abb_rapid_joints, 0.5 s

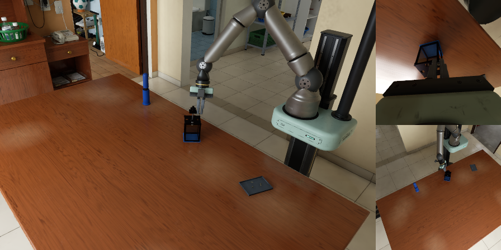R joints 80 38 28 112 4 35 -98, 356 -353 125, 26 20 -94, -62 78 0, 6. Torso joints 537. Base. Camera 1306 523 848, -60 -60 -53, -73 69 4
MoveAbsJ [79.6,38.3,28.3,112.3,3.5,34.6,-97.9], vmax, fine, tool0;
g_MoveTo 6.0;
Set_torso [537.1];
Set_base [0.0,0.0,0.0];

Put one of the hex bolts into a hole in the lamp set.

MoveAbsJ [79.9,38.6,28.7,112.3,3.0,34.5,-97.5], vmax, fine, tool0;
g_MoveTo 0.1;
Set_torso [530.1];
